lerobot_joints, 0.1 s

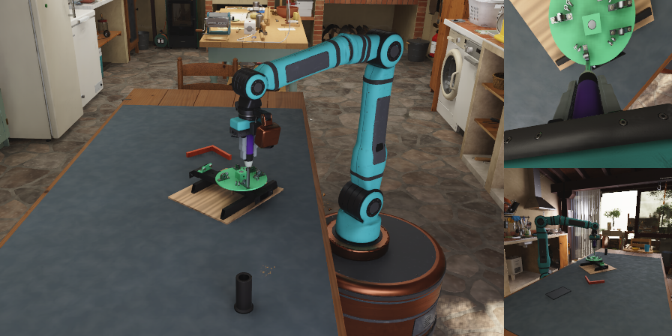R joints -38 -6 105 0 80 -92, 483 327 207, 1 1 -100, -77 -64 -1, 29. Base. Camera 379 1782 846, 6 -90 -43, -100 -7 1
{"j1.pos": -37.8, "j2.pos": -5.9, "j3.pos": 105.2, "j4.pos": -0.1, "j5.pos": 80.4, "j6.pos": -92.3, "grip.pos": 27, "forward.pos": 0.0, "left.pos": 0.0, "turn_left.pos": 0.0}

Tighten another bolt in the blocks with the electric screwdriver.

{"j1.pos": -37.8, "j2.pos": -5.7, "j3.pos": 105.5, "j4.pos": -0.1, "j5.pos": 80.2, "j6.pos": -92.2, "grip.pos": 0, "forward.pos": 0.0, "left.pos": 0.0, "turn_left.pos": 0.0}
